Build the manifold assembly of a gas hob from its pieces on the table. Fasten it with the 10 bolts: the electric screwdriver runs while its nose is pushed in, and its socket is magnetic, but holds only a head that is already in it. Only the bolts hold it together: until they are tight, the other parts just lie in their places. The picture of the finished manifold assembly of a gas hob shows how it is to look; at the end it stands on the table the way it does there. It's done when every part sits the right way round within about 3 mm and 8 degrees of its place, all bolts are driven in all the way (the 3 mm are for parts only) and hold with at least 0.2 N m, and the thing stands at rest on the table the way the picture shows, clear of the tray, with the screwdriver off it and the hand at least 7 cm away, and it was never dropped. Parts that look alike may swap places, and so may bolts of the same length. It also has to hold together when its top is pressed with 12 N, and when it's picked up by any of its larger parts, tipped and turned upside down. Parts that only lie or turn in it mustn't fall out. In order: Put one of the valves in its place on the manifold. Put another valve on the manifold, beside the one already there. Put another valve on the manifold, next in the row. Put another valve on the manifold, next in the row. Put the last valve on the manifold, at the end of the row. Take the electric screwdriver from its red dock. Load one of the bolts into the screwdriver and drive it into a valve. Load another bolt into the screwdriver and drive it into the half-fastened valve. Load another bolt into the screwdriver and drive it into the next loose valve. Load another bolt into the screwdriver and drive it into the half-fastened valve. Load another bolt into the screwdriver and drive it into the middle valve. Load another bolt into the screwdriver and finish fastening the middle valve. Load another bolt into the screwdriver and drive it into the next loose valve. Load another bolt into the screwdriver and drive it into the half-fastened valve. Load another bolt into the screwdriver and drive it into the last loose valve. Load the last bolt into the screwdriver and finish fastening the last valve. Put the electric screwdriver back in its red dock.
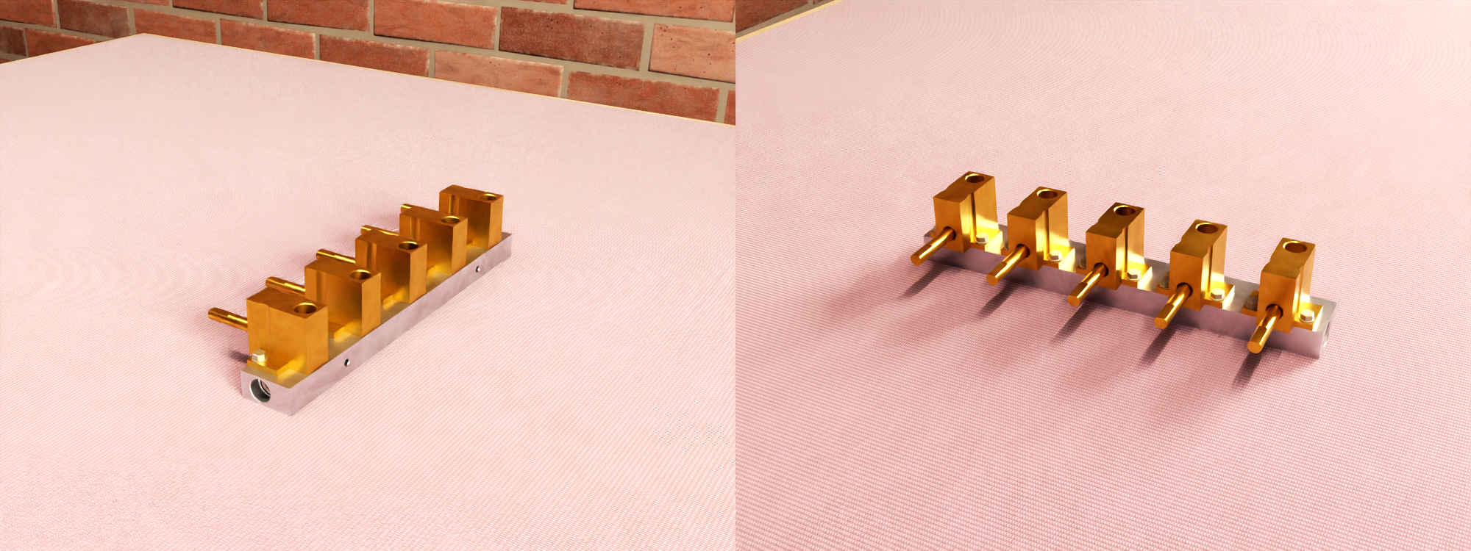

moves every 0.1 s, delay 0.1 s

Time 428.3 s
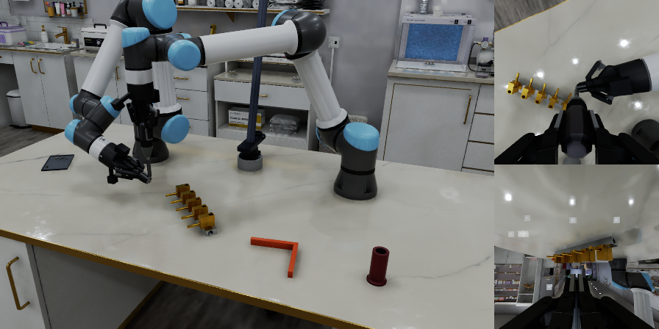C523 R421647561584544468536500593002 L424609559500600500425500566033

L501500502
L500500502
L499501501
L498501500
L499500499
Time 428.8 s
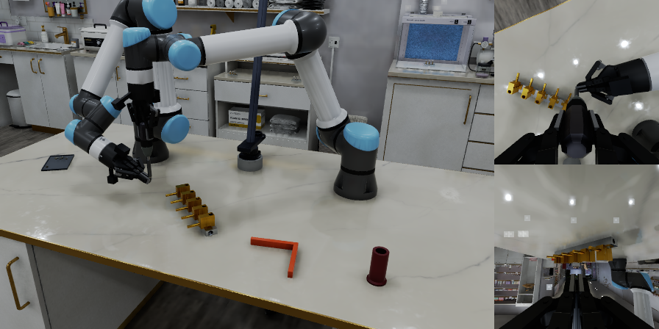C523 R421647561584544468536500593002 L423609559501600500425501566033

L500500499501505501500
L502500500500511501500
L501500500500514500500
L500500500500514500500
L500499500500506500500
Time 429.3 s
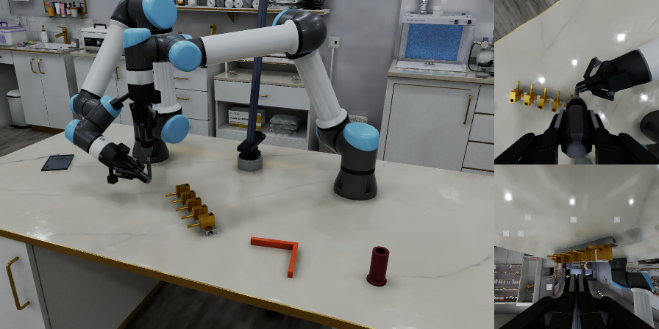C523 R421647561584544468536500593002 L424609559500600500438500579033

L500499500500496499500
L500499500500491499500
L501499500500490500500
L501499500500490500500
L500499500500491499500
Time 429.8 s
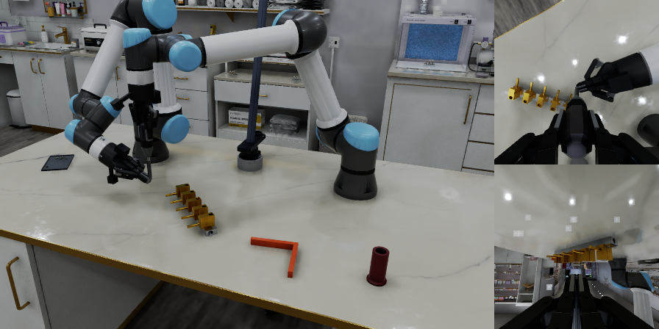C523 R421647561584544468536500593002 L424609559500600500428500570033

L500500500500496499500
L500500500500502500500
L500500500500503500500
hold
hold
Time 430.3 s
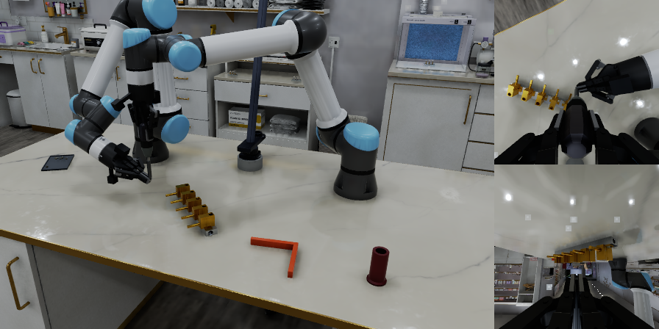C523 R421647561584544468536500593002 L424609559500600500427500569033

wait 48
R500500500500500500514
R500500500500500500511
hold
hold
hold
